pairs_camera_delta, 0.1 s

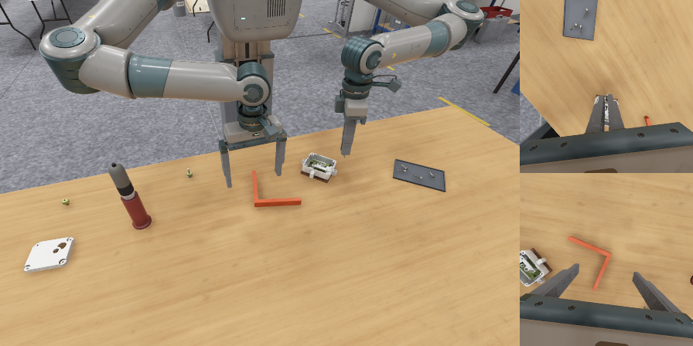R -16 8 722, 0 73 69, -95 22 -23, 128. L 247 -70 772, 7 75 65, -14 66 -74, 8. Base. Camera 589, 0 -73 -69

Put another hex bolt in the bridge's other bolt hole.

R: position x=+0 y=+0 z=+0 rotation rx=+0.2 ry=+0.0 rz=+0.0 | L: position x=-36 y=+13 z=+11 rotation rx=+3.1 ry=-6.7 rz=+3.4 grip=-8 | base forward=+0 left=+0 turn_left=+0.0
